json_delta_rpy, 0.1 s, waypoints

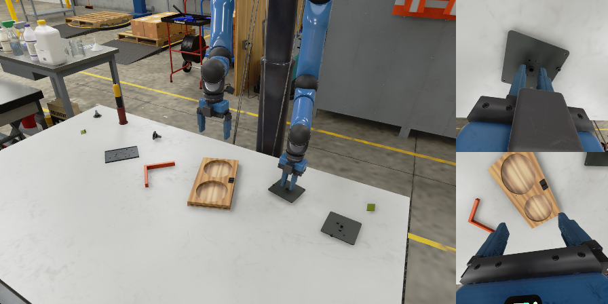R 593 43 252, 0 0 -100, 0 100 0, 94. L 480 306 33, 5 -5 -100, -6 -100 5, 25. Base. Camera 1396 547 791, -73 -41 -55, -49 87 1

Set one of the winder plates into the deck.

{"right": {"position": {"x": 0.1, "y": 0.2, "z": -0.1}}, "left": {"position": {"x": 0.2, "y": 0.1, "z": -7.3}, "rotation": {"roll": 0.1, "pitch": -0.1, "yaw": 0.1}}, "base": {"forward": -0.1, "left": -0.4, "turn_left": 0.0}}
